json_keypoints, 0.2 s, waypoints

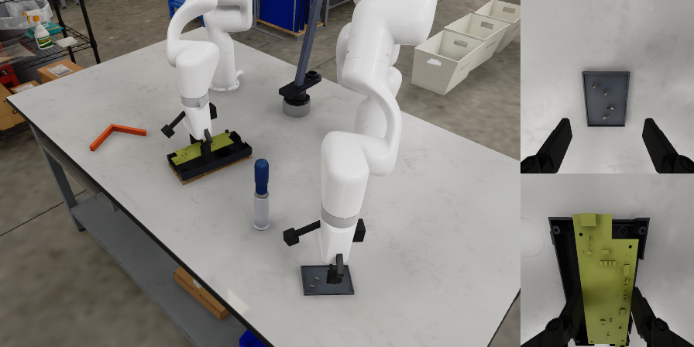R 431 -15 72, 0 0 -100, -22 -98 0, 61. L 504 525 74, 0 0 -100, -70 -71 0, 89. Camera 1011 800 818, -54 -52 -66, -70 72 0
{"right": {"points": [431.2, -15.2, 192.3, 439.9, 24.6, 72.4, 422.1, -54.6, 72.3]}, "left": {"points": [503.8, 524.9, 193.9, 466.1, 485.7, 73.8, 542.5, 563.5, 74.0]}}

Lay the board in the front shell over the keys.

{"right": {"points": [425.5, -13.6, 187.3, 433.9, 19.8, 67.2, 418.0, -48.0, 67.4]}, "left": {"points": [503.9, 524.6, 193.9, 466.3, 485.4, 73.8, 542.6, 563.2, 74.0]}}
